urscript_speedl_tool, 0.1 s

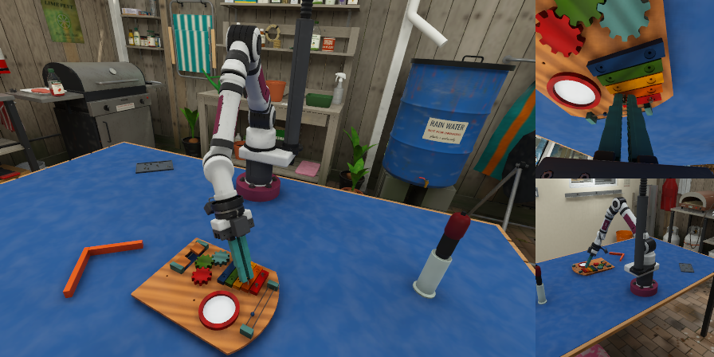R -18 437 385, 29 89 -34, 78 -1 63, 6. Camera 485, 3 46 89, 100 -7 0

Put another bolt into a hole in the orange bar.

speedl(in_tool([0.000, 0.000, 0.000, 0.00, 0.00, 0.00]), a=5)
rq_move(255)
